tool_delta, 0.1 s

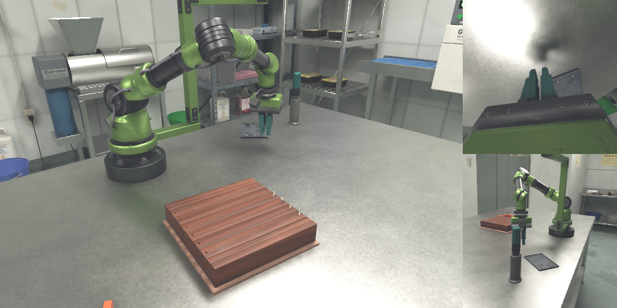R 107 378 1029, 3 99 14, -95 -2 30, 11. Camera 432, -1 41 91, 100 2 0

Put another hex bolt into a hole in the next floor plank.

R468516507495504459500
